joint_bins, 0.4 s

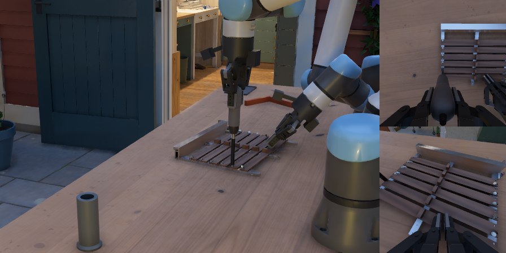R joints 56 26 139 198 115 -146, 308 1 38, 62 17 -76, 26 -97 -1, 6. L joints 18 -13 124 112 90 10, 374 179 195, 0 1 -100, -14 -99 -1, 34. Camera 13 1418 513, 35 -89 -29, -93 -37 1

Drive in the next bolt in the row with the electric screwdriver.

128 128 128 128 128 128 24 128 130 126 128 128 128 72
